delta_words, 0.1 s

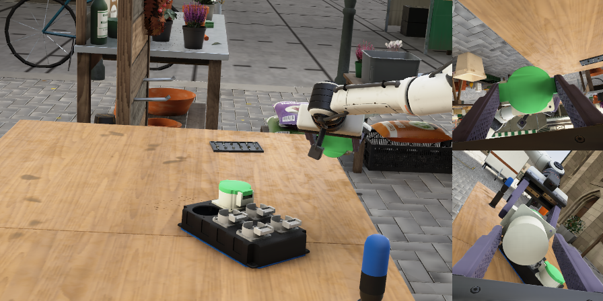R 276 422 1657, -27 0 -96, -83 -50 23, 78. L 263 423 1593, 22 52 82, -96 0 26, 82. Base. Camera 1363, 2 27 96, 100 -6 0

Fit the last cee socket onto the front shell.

R right 1 away 1 tipaway 0 L left 1 up 2 near 1 tipaway 0 close 10 B500500500
